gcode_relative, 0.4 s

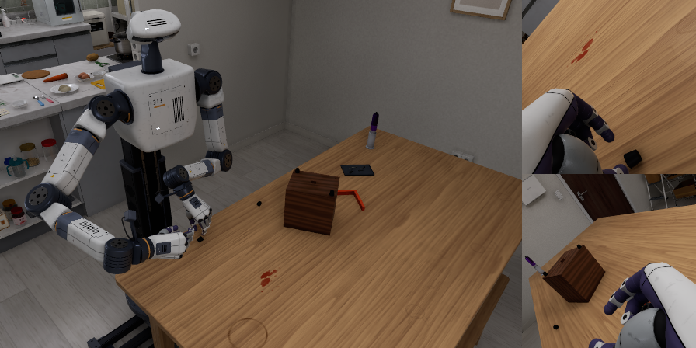R 503 -242 271, -54 77 -34, 82 57 0, 17, tips 15 24 124, 15 69 125, 6 44 74, -10 41 66, -21 39 60. L 330 -53 55, 0 9 -100, -100 -8 0, 16, tips 15 -25 124, 15 -67 125, 7 -44 74, -10 -41 66, -21 -39 59. Base. Camera 1317 -782 1065, -58 62 -53, 72 69 2

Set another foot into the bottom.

T2 G91 G1 X-1.6 Y-1.9 Z-22.4 A0.0 B0.0 C0.0 S5.6
T2 M100 (thumb) 0.0 -1.8 -0.2
T2 M100 (index) 0.3 1.1 0.1
T2 M100 (middle) 0.0 0.0 -1.8
T2 M100 (ring) 0.0 0.0 -1.7
T2 M100 (little) 0.5 0.0 -1.5
